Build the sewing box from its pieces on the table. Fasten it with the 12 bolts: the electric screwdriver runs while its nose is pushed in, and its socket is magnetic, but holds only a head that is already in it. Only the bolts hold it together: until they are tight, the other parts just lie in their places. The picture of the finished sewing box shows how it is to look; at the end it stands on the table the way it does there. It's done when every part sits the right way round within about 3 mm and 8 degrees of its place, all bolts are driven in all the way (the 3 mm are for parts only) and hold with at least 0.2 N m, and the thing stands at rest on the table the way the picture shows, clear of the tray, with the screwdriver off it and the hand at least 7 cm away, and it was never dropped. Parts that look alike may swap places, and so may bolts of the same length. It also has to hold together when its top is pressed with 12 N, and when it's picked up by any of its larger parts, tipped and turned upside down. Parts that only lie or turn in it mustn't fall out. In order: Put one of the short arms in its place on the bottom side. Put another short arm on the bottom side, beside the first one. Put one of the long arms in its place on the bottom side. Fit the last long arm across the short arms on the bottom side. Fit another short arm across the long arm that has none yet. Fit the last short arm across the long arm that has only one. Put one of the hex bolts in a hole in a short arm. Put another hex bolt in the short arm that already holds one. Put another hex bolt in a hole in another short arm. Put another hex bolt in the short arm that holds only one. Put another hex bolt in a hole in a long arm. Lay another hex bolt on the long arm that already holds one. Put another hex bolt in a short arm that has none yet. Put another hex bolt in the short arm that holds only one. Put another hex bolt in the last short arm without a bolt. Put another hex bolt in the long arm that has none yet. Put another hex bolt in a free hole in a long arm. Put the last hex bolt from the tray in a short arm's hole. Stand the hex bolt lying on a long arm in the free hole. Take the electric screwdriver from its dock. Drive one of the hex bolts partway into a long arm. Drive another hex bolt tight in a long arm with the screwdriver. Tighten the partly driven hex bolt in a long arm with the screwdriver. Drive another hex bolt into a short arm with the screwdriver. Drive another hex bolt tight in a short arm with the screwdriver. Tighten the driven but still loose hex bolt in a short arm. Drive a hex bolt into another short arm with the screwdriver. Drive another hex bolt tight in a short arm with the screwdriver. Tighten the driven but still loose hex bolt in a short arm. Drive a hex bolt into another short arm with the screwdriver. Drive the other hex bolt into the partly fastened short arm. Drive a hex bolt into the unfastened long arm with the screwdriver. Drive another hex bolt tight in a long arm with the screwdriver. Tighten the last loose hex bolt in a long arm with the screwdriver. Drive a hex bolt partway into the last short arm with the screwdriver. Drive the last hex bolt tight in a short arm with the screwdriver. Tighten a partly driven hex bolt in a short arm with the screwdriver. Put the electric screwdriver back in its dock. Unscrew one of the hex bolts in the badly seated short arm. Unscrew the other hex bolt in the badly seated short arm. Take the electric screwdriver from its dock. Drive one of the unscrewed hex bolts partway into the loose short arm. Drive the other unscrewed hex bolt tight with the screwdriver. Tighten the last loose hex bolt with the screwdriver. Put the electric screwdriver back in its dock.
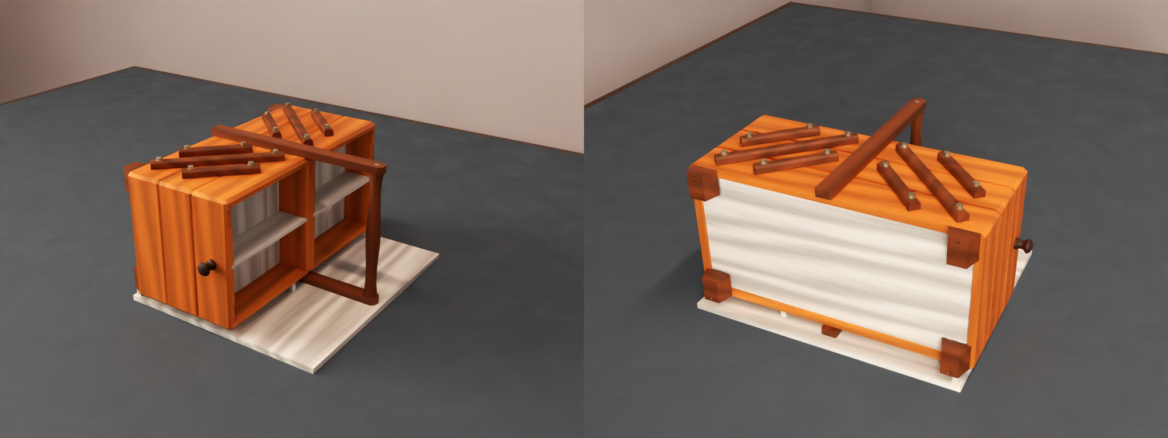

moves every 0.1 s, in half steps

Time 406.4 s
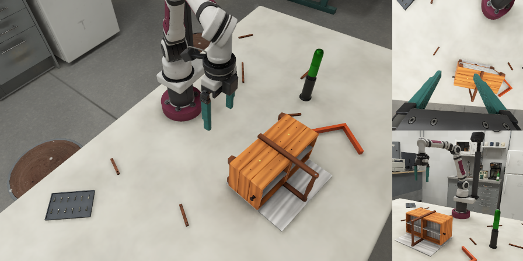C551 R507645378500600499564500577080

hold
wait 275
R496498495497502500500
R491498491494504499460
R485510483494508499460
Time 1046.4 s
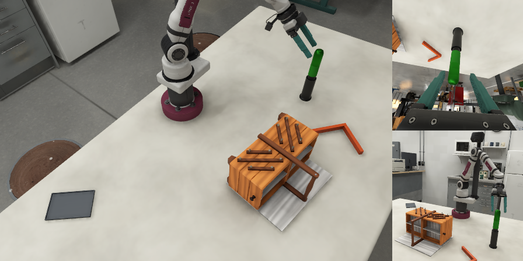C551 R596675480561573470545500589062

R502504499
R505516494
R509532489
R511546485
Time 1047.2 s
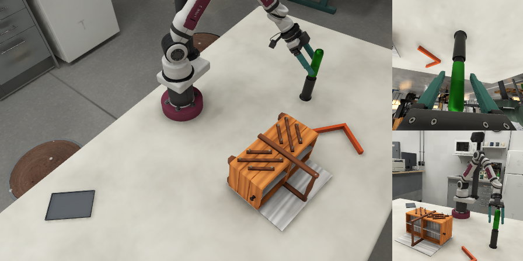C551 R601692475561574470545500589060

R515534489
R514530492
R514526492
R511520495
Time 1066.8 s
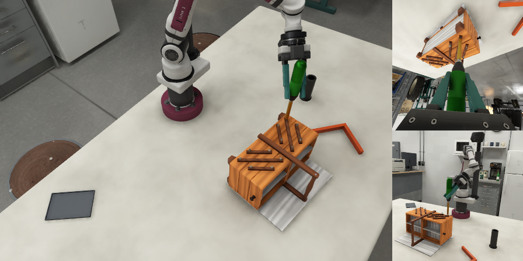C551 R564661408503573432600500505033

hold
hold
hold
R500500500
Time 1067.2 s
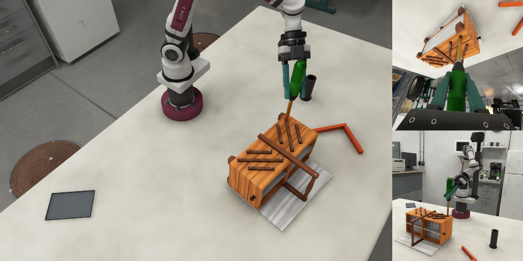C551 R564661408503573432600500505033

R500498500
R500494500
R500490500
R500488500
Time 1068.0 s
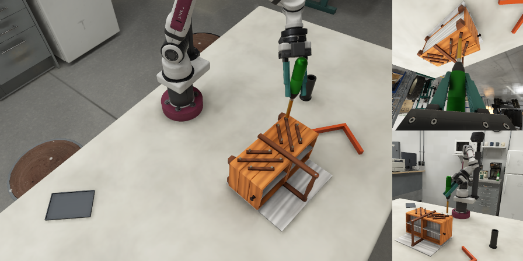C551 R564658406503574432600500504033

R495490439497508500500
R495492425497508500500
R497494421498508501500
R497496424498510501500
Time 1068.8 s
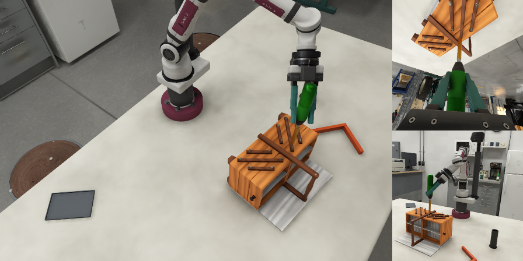C551 R562657380495573432600501493033

hold
hold
hold
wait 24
R500504500
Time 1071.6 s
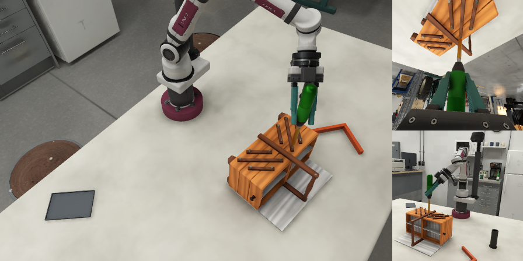C551 R562657379495573432600500492033

R502508499
R503508500
R501506502
R501506502502500499500
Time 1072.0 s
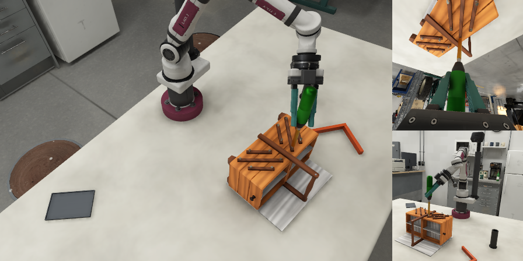C551 R562659379495573432600500492033

R500506500
R500504500
R498502501
hold
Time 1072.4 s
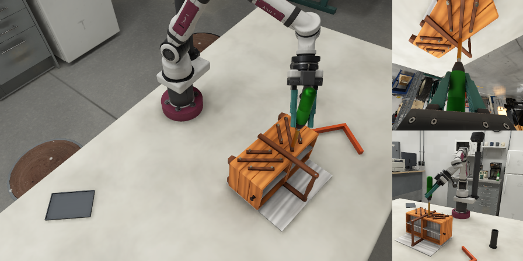C551 R562659379495573432600499492033

R499502498
hold
R500502500
hold
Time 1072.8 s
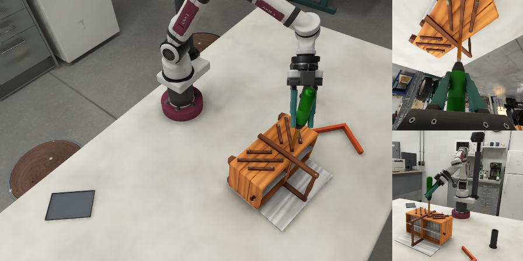C551 R562659379495573432600499492033

hold
hold
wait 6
R500504500
R500508497
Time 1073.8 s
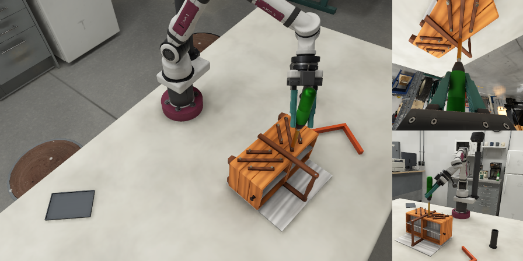C551 R562659379495573432600499492033

R499512496
hold
hold
hold
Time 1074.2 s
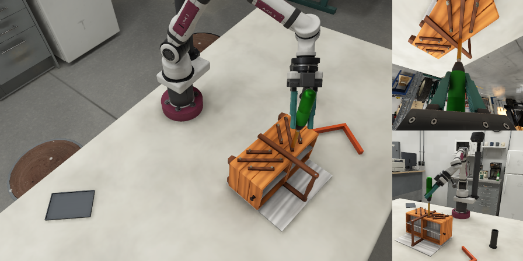C551 R562660379495574432600499492033

hold
hold
hold
hold
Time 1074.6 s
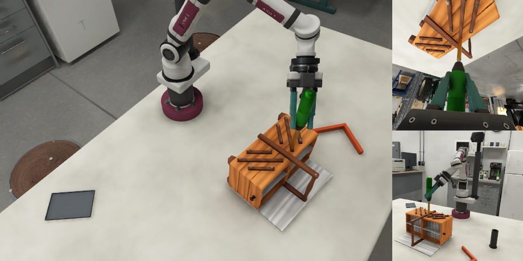C551 R562660379495574432600500492033

R502506499
hold
hold
hold
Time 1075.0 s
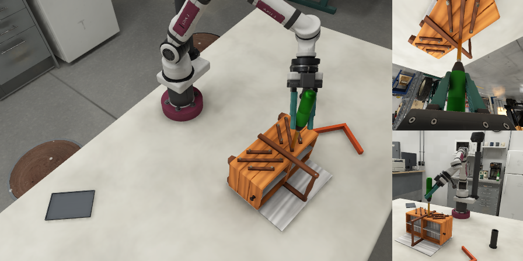C551 R562661379495573432600500492033

R500506500
hold
hold
hold
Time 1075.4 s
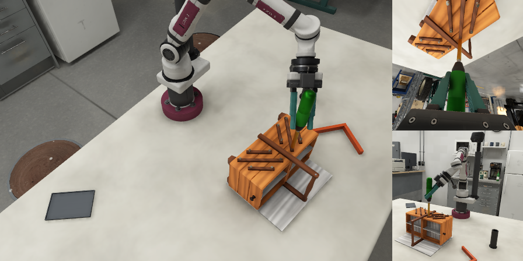C551 R562661379495573432600500492033

hold
hold
hold
hold
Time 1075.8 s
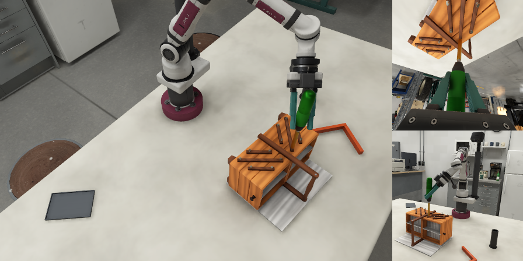C551 R562661379495573432600500492033

hold
hold
hold
hold
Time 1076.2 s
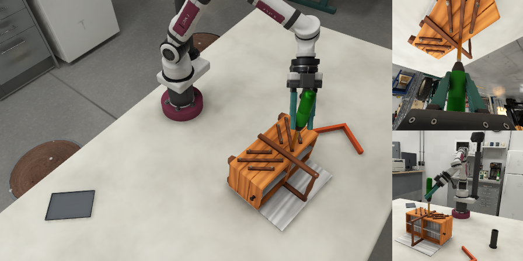C551 R562661379495573432600500492033

hold
hold
hold
R500504500
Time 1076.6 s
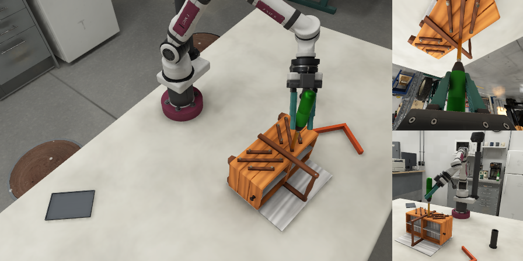C551 R562661379495573432600500492033

R500506500
hold
hold
hold
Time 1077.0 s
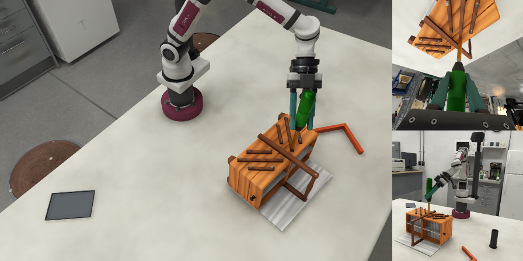C551 R562661379495573432600500492033

R499504498
hold
hold
R500506500
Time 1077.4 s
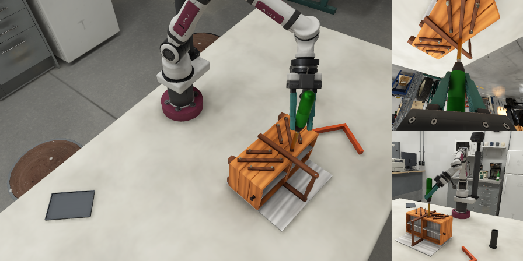C551 R562661379495573432600500492033

hold
hold
hold
hold
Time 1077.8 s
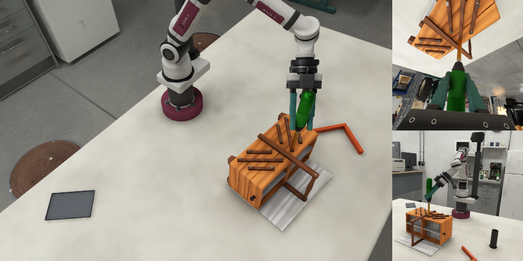C551 R562662379495573432600500492033

hold
hold
hold
hold
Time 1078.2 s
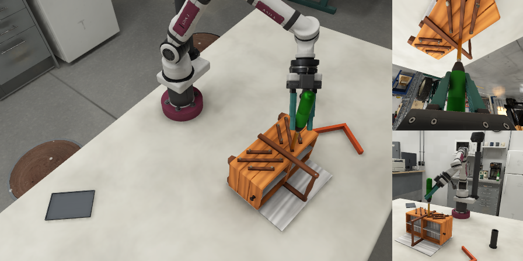C551 R562662379495573432600500493033

hold
hold
R500504500500502500500
hold
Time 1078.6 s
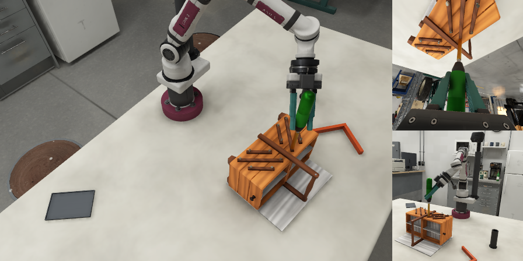C551 R562662379495573432600500492033

hold
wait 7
R500500500
R499498498
R499494498
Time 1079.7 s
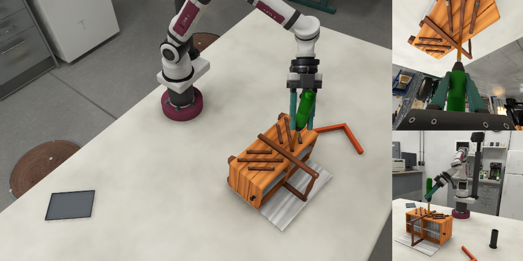C551 R562661379495573432600500492033

R499488498
R500484500
R500484500
R501488504
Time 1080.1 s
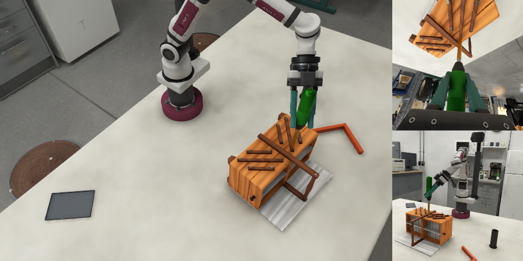C551 R562659379495573432600500492033

R502486513500498500500
R503486535500490500500
R505488558500482500500
R506494573500478500500
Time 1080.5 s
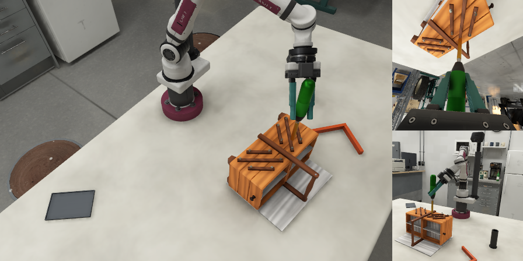C551 R563657386500573432600499499033

R506496580501478502500
R505498583501478502500
R507498581501476502500
R507500561501482502500
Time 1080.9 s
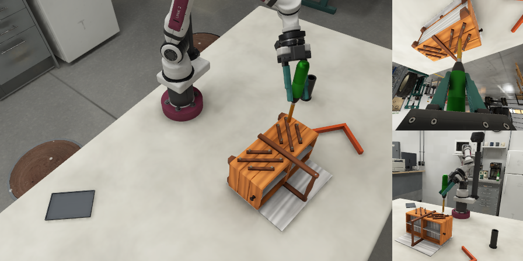C551 R564656403511572432599500517033

R506504540503488500500
R504504519
R500500507
hold
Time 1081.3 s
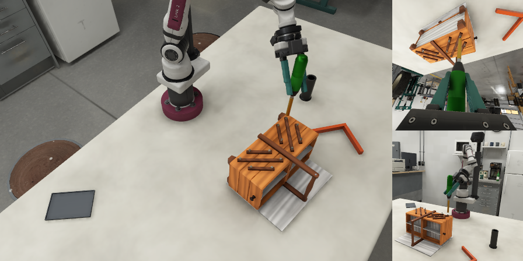C551 R565657408515573433598500522033

hold
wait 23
R500502500
R500510497
R499516496
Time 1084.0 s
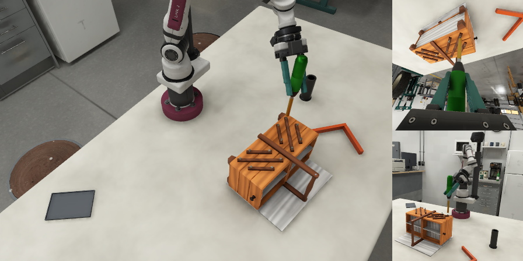C551 R565657408515573433598500522033

R498512497
R499506498
R500504500
R500504503
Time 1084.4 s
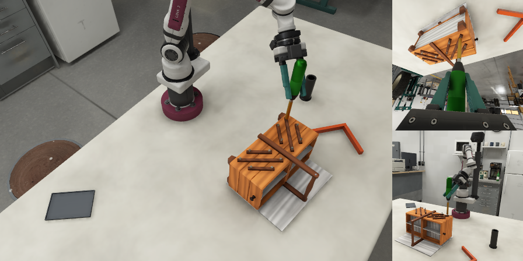C551 R565660407515573433598500522033

R500506503
R500508500
R499510498
R499510498
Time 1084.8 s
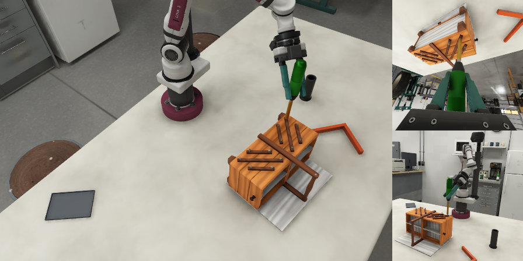C551 R565660408515573433598500522033

R500510500
hold
hold
R500508497
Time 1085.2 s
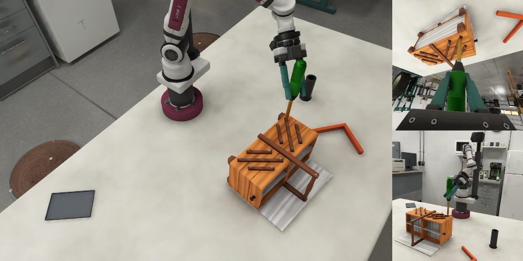C551 R565661408515573434598500522033

hold
hold
R502508499
hold
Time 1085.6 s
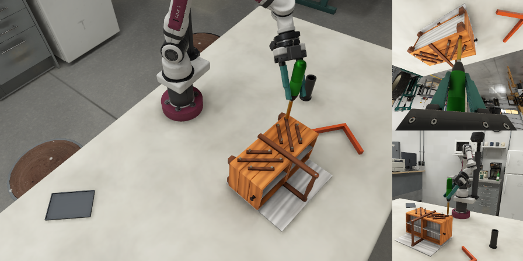C551 R565661408515573433598500522033

R500510500
R500510497
hold
hold
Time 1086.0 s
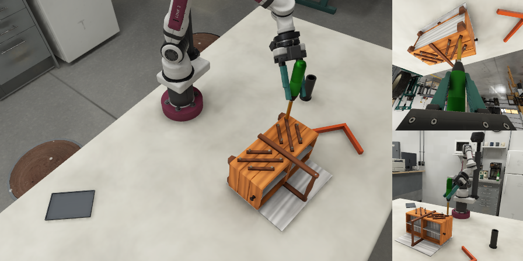C551 R564661408515573433598500522033

hold
hold
hold
hold
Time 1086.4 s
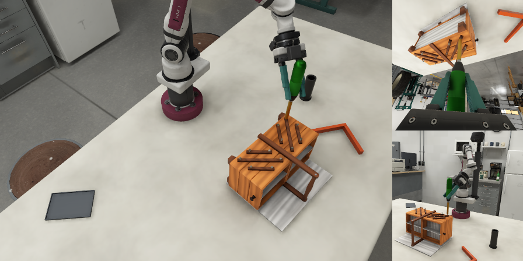C551 R564661408515573433598501522033

hold
hold
hold
hold
